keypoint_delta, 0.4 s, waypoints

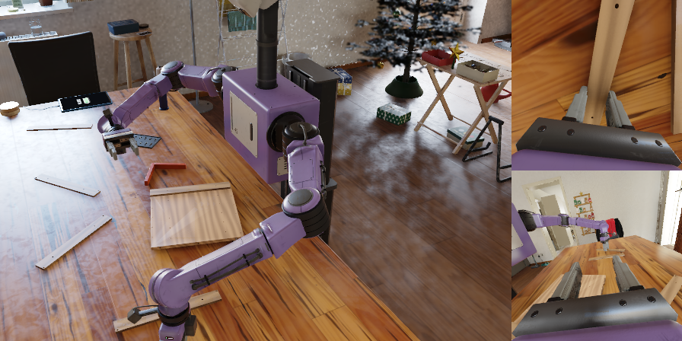R -415 769 1381, 44 0 -90, -90 0 -44, 58. L -182 971 779, 0 100 1, 11 -1 99, 35. Base. Camera 987, 0 52 86, 100 0 0

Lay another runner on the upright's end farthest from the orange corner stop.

R500500500500500500500500500 L496422507493500494495501514 B500500500
